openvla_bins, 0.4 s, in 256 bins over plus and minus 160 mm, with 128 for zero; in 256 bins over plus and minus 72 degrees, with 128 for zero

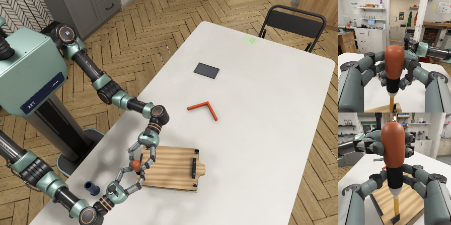R -126 236 901, 66 -64 39, 75 52 -41, 22, tips 0 -20 144, 12 20 146, -12 20 146. L -124 202 865, -36 81 -47, -93 -28 24, 27, tips 0 22 145, 12 -23 146, -12 -23 146. Base. Camera 1088, -5 -56 -83

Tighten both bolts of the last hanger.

129 128 130 128 128 128 16 128 128 128 128 128 128 128 128 128 129 128 129 128 128 128 26 128 128 128 128 128 128 128 128 128 128 128 128
